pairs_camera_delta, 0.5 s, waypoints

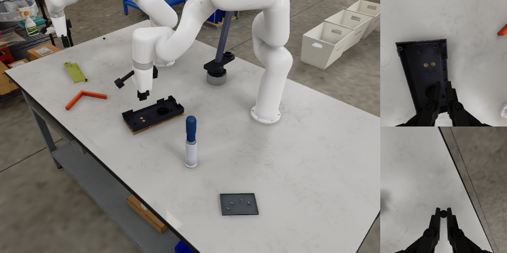R -699 -474 1681, 3 77 64, -30 -60 74, 12. L -193 -132 1208, -14 65 74, -46 -71 53, 11. Camera 818, 0 -75 -66

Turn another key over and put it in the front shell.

R: position x=+51 y=-8 z=-92 rotation rx=-14.1 ry=-4.0 rz=-17.6 grip=-12 | L: position x=-20 y=-27 z=+4 rotation rx=+19.2 ry=-10.1 rz=+27.2
